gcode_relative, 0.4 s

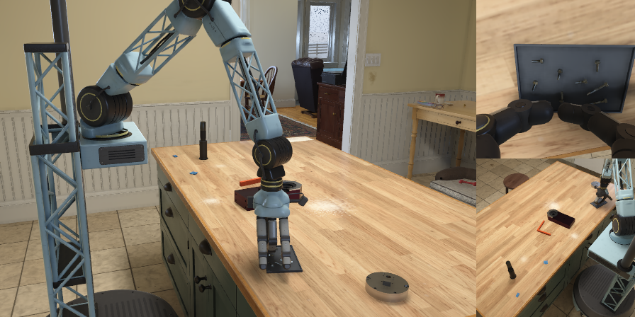R 453 -479 788, -1 0 -100, -30 -95 0, 4, tips 0 -15 158, 30 125 157, 0 12 160, -30 125 157. Camera -14 -1526 1362, 32 91 -26, 94 -33 0

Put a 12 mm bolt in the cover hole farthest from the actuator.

G91 G1 X-2.1 Y-7.9 Z-5.7 A0.2 B0.1 C1.2 S4.6
